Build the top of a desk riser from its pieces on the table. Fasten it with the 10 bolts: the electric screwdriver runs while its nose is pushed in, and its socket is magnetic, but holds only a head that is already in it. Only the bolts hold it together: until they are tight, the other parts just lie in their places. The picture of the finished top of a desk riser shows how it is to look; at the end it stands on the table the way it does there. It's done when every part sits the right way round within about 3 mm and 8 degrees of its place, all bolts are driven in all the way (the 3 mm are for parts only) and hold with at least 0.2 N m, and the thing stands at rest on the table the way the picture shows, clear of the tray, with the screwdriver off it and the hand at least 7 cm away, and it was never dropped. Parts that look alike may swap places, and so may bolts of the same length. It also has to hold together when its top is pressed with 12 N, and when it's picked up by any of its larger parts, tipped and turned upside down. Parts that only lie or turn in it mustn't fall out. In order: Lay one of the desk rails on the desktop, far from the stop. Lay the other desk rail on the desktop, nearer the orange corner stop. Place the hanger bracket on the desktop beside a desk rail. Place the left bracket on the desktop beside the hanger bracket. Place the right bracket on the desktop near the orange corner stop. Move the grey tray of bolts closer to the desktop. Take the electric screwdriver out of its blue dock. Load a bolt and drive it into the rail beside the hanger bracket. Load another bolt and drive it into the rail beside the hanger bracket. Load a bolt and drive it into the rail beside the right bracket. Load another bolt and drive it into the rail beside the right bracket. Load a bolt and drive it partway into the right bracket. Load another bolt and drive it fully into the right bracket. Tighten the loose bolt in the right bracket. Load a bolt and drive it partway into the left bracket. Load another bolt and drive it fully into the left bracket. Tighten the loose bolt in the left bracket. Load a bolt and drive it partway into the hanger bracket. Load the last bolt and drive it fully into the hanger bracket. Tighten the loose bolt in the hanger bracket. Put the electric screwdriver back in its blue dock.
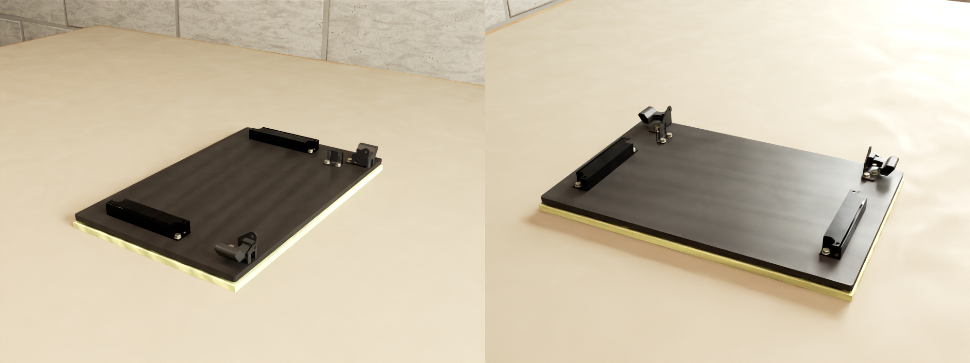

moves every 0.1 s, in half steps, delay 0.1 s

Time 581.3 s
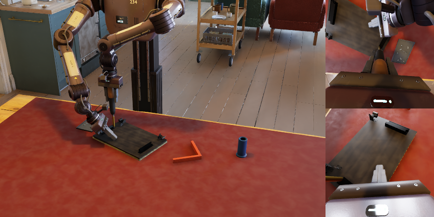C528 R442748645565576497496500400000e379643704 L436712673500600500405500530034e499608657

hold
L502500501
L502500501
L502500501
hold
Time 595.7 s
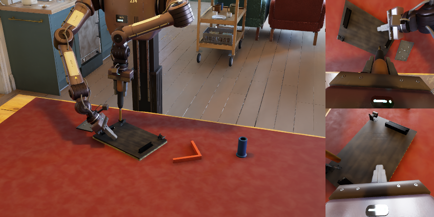C528 R442747645565576497496500400000e379642704 L450699665492600502405492530034e519600655

R486458522494492508514 L572468455504510521500
R474466539491486516510 L550462454501522527500
R460480557487480525500 L526458455499534532500
R447492573486472533500 L490454463495546533500
R440502583483466539500 L457456473488554532500
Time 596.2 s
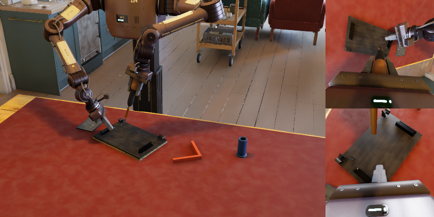C528 R434739657548587498513491401007e365629706 L463689651466593510422466552034e553598666

R436506588485462539500 L436464487483556530500
R435506590490462539500 L431472498483550525500
R437506586491462540500 L446480505486536518500e471492485
R441508581494464539500 L467486505491524511500
R453516569497470532500 L488492503
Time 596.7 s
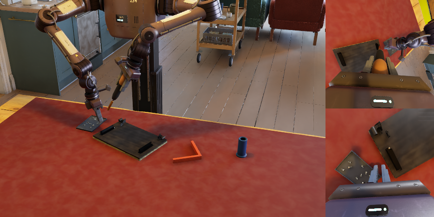C528 R418741678517599499547491412010e361619706 L449683650453587515455462581034e550597664

R464524552499476523500 L499496502497502501500
R478530532500484515500
R488532517500492509500 L499498502
R494526508
R498516504
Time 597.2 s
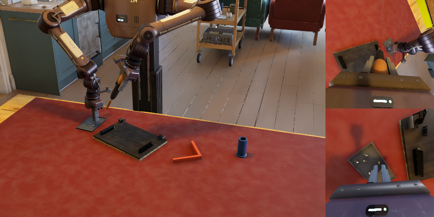C528 R411749688500600500561500421010e365620703 L448682650452587514458463583034e548596664

R501508503
hold
hold
hold
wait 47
R499502502
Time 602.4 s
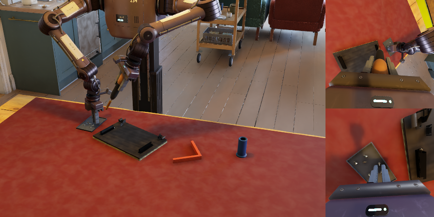C528 R411750688500600500561500421010e366622703 L448682650452587514458463583034e548597664

R499506502
R499508502
R497510501
R497508503
R498504504
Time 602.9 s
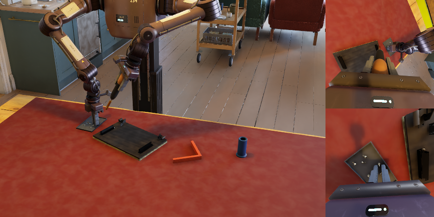C528 R410752688500600500561500421010e366623703 L448682650452587514458463583034e548597664

hold
hold
R499500502500500500490
hold
hold
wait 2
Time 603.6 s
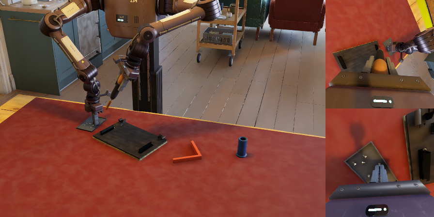C528 R410753688500600500561500421002e366624703 L448682650452587514458463583034e548597664

R501500503
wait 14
R499498502
R499492502
R499482502
R501466498499504497500
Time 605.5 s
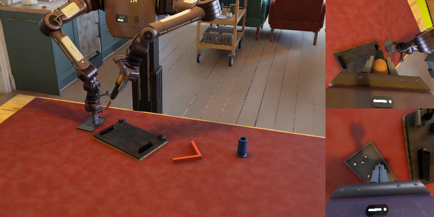C528 R411752688500600500561500421002e366623703 L448682650452587514458463583034e548597664

R503454493499510493500
R508448482496518485500
R510446472495530476500
R516448459497540466500
R520450450499548458500
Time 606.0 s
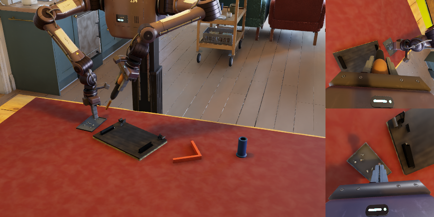C528 R412740684511599497549492413002e357616708 L448682650452587514458463583034e548597664

R519452445502550455500
R520452443505550452500
R522452444510548452500
R521452446512546453500
R523460451512538457500
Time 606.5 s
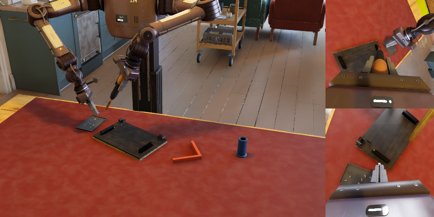C528 R417727668548587487499486401002e346617722 L448682650452587514458463583034e548597664

R527470457511530464500
R531484468508520475500
R533496479505512485500
R526502490
R516504494
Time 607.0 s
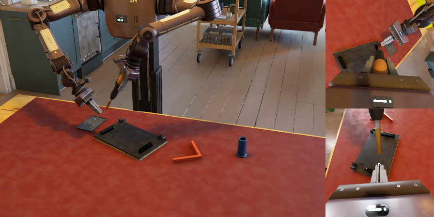C528 R425720658567571480472500404002e346624724 L448682650452587514458463583034e548597664

R509502500500502500500
hold
hold
hold
hold
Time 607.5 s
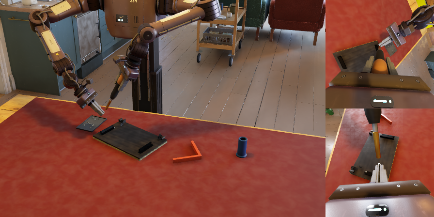C528 R427721657567571479470500405002e347625723 L448682650452587514458463583034e548597664

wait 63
L499500502
L497504503
L493510506
L492514508
L493510506
L496504505
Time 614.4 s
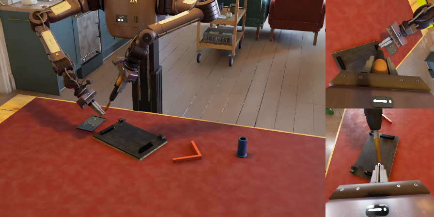C528 R427721657567571479470500405002e347625723 L446685650453587514458463583034e547598663

hold
L501498503
hold
R499498502
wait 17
L501498503
hold
L499500502
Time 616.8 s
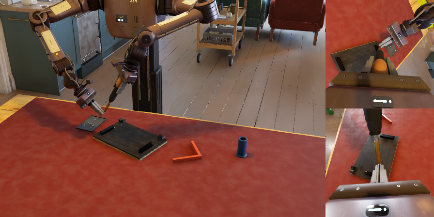C528 R427721657567571479470500405002e347625723 L446686651452587514458463583034e546598662

L497500503
L498500504
L499500502
L499500502504494500500
L501498503510484498500
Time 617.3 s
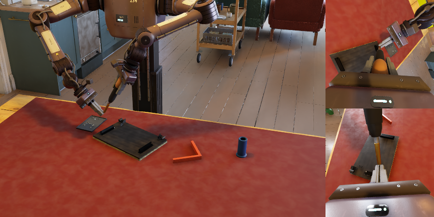C528 R426721657567571479470500405002e347625723 L445687651452587515458463582034e546599662

L501498503512474497500
L501498503517468496500
L501498503519464495500
L501498503519464495500
L499498502518464495500
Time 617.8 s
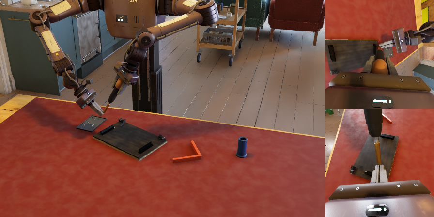C528 R427721657567571479470500405002e347625723 L445687651452587515435454561034e546601662

L499498502520464494500
L499498502520464494500
L498498504518464495500
L500498504518464495500e496504498
Re505500493 L501498503519466495500
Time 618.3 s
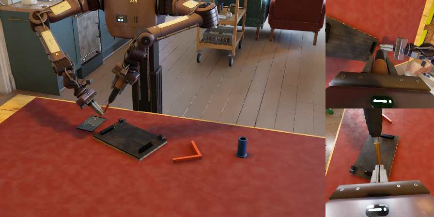C528 R426721657567571479470500405002e347625723 L445687651453587514417451526034e547604662

L501500503519466495500e496506498
L500500504519464495500
L499494502518464495500
L501498503518464493500
L499496502520464494500
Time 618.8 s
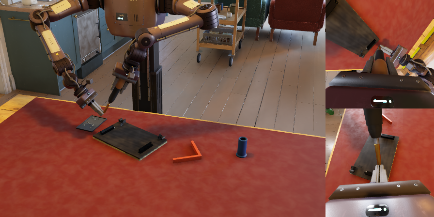C528 R427721657567571479470500405002e347624723 L445687651453587514412454487034e547605662

L502498501519466495500
L501498503514474497500
hold
L501496503498502499500
L499496502493510501500
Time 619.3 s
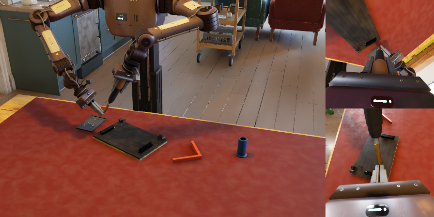C528 R427721657567571479470500405002e347624723 L445688651452587515416460463034e547607663

L499498502493512501500
hold
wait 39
R501498503500500500515
R501498503500500500514
hold
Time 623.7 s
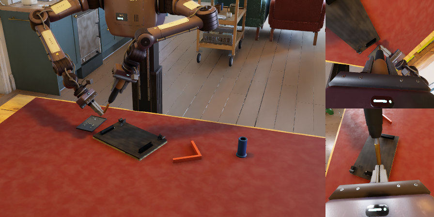C528 R427721657567571479470500405002e347624723 L445688651453587515414459469034e547607662

hold
hold
hold
hold
hold
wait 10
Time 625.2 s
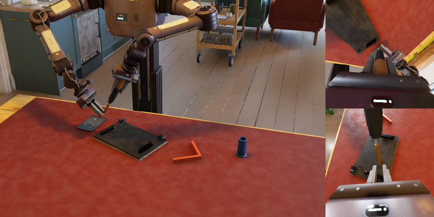C528 R427721657567571479470500405016e347624723 L445688651453587514414459469034e547607662

hold
hold
hold
hold
hold
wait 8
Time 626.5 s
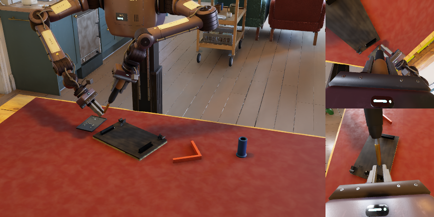C528 R427721657567571479470500405016e347624723 L445688651453587514414459469034e547607662

hold
hold
hold
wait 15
R498496504
R494492504 L501496503
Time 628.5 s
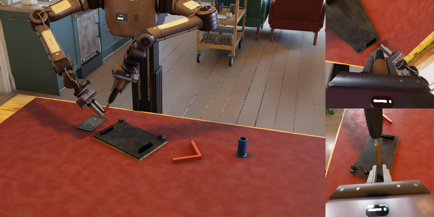C528 R427721657567571479470500405016e347624723 L445688651453587514414459469034e547607662

R495490507500504500484 L501494503
R502494510501512503500 L504492502
R519504512502522505500 L506490502
R539516510504532506500 L506488502499500502500
R557528509506544507500 L504486502
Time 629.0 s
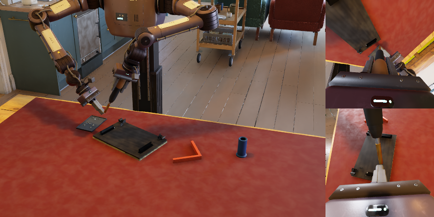C528 R428721658562573472458500409000e346624725 L446687651454588515414460469034e547606663

R574538510504552506500 L503486499
R578544512502554505500 L506490501
R578546512501554503500 L504490500
R567546512499548502500 L504490500
R552544510499538502500 L504488500
